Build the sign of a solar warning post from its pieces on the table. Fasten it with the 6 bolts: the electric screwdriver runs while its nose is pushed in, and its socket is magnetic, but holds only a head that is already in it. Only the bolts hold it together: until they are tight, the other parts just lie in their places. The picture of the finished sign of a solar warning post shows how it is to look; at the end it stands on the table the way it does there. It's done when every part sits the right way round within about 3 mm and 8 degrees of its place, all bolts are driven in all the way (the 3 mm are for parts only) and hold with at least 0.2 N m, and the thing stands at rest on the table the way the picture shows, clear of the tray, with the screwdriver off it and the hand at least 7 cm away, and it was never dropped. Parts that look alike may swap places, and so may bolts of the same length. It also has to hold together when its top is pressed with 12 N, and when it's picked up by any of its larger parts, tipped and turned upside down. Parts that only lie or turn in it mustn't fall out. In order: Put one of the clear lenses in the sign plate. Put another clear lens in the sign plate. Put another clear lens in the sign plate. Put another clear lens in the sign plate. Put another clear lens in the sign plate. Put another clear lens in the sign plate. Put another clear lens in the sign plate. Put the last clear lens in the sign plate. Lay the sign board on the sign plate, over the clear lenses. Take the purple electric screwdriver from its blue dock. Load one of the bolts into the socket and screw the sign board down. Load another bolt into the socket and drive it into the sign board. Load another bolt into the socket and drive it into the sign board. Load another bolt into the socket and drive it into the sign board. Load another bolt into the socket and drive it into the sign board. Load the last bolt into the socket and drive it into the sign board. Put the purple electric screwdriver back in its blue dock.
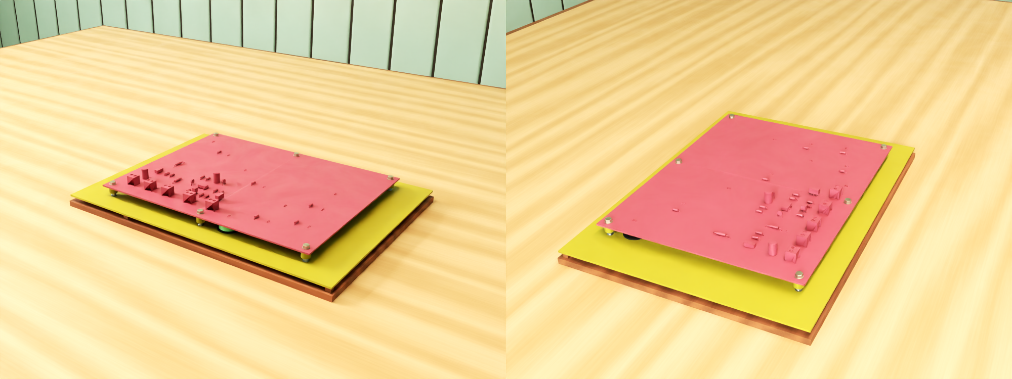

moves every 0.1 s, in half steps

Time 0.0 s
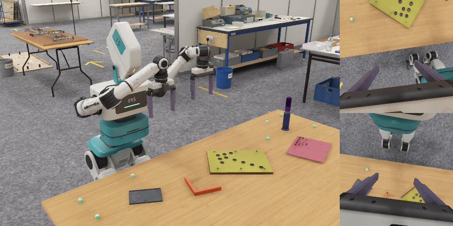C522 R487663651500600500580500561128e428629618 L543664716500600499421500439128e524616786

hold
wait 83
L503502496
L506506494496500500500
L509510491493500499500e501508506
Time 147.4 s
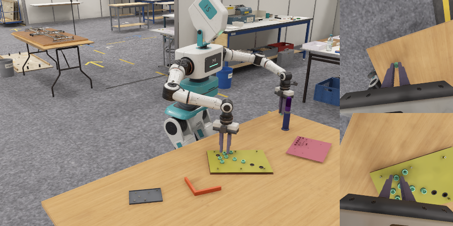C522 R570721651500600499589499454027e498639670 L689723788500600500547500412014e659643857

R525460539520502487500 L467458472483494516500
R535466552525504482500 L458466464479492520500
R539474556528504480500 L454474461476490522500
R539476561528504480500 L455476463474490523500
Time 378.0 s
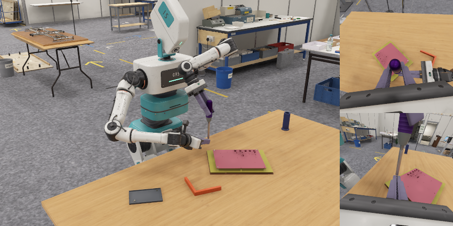C522 R546701645567538564569500428002e429672620 L549662643545581463436500423032e577590706

L489500492503598501500e594516579
L487500493502598499500
L489498497500576500500
L496498500500534500500
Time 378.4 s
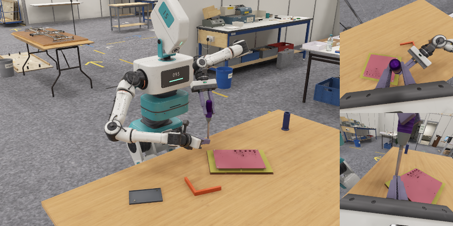C522 R547701645567538564569500428002e429672620 L547662642514581444403500475032e597596723

L497498499
L499498498500500500500
hold
hold
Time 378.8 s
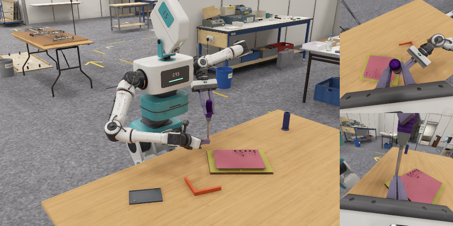C522 R547701645567538564569500428002e429672620 L547661642514581444403500476032e598596724

hold
hold
L500498500
L500496500
hold
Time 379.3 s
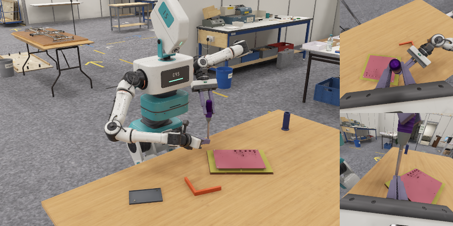C522 R547701645567538564569500428002e429672620 L547661642514581444403500476032e598596724

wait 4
L500500500
L501504497
L504504498
L504502503
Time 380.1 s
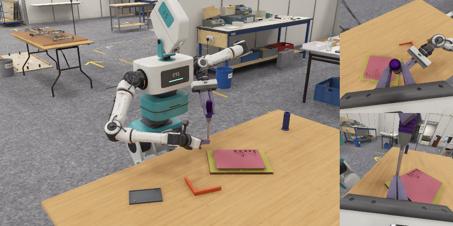C522 R546702645567538564569500428002e429672620 L547662642514581444403500476032e598597724

L500500504
L498500505
L495500503
hold
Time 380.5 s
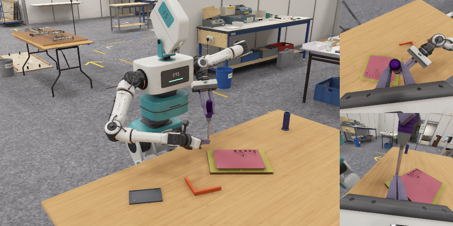C522 R546702645567538564569500428002e429672620 L547662642514581443403500476032e598596724

L496500497
L498500496
L498500496500514500500
L497502499500540500500
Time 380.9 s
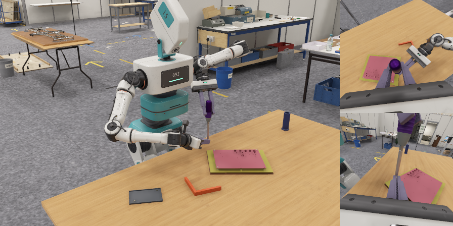C522 R546702645567538564569500428002e429672620 L546662642512581443402501480032e598597724

L496502502500556500500
L495500503500558500500e534532547
L496500502500538500500
L500500500500506500500
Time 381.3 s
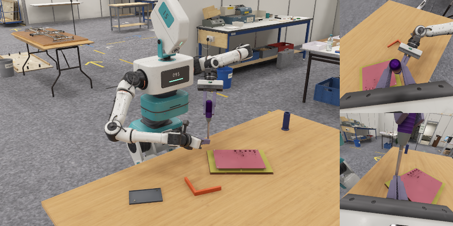C522 R547702645567538564569500428002e429672620 L545662642489581443402500518032e606604734

L503500501499472498500
L504502500501440497500e464468446
L509502500502418499500
L510502502501408502500
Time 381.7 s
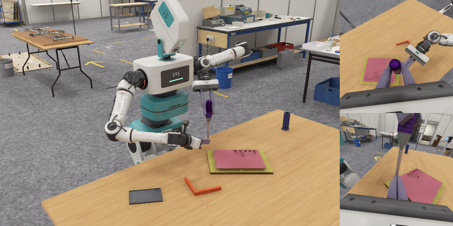C522 R547702645567538564569500428002e429672620 L547662642514581444403501478032e598597724

L512502505501402502500
L510500506500400500500
L506500508499412498500
L503500505497444499500
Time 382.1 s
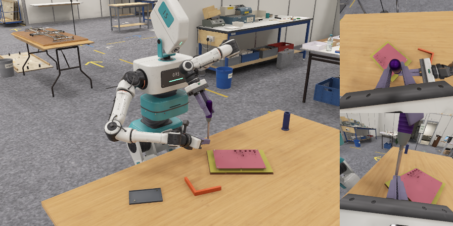C522 R546702645567538564569500428002e429672620 L549662643548581467443501418032e578592706

L501502502498488501500
L498502496499546503500
L494502492501590502500
L490502494501606502500
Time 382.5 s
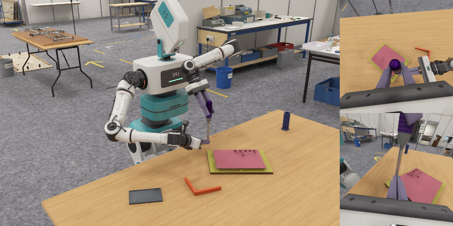C522 R546702645567538564569500428002e429672620 L548662643537581455423500437032e586593712

L489500497500594500500
L493498499500552500500
L496496497
hold
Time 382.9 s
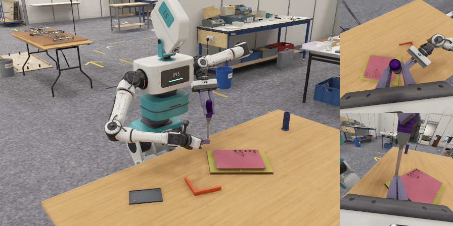C522 R547701645567538564569500428002e429672620 L547661642514581444403500476032e598599723

L500498500500500500500
hold
hold
hold
L500496500
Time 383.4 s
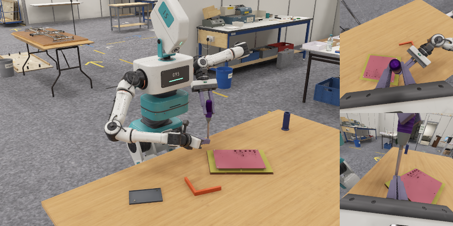C522 R547701645567538564569500428002e429672620 L547661642514581444403500476032e598599723

L500484500
L500476500500506500500
L499478498500516500500
L501484497500524500500
